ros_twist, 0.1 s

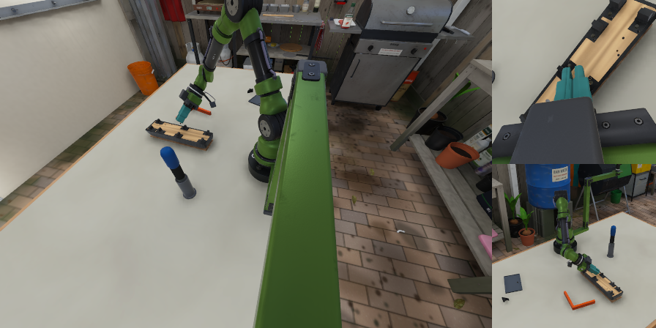R 412 -91 100, 44 63 -64, 68 -70 -23, 5. Camera -3 427 540, 14 -60 -78, -97 -23 0

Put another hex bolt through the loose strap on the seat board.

twist: {linear: {x: -0.072, y: 0.032, z: 0.028}, angular: {x: -0.33, y: 0.80, z: -0.45}}
gripper: {position: 0.000}
